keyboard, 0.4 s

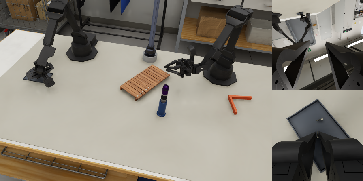R -550 870 1020, -43 80 43, 71 0 71, 6. L 191 691 908, -99 -1 -13, 13 -26 -96, 36. Camera 887, 3 69 73, 100 -4 0

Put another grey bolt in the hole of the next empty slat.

R> r11 q1 x5
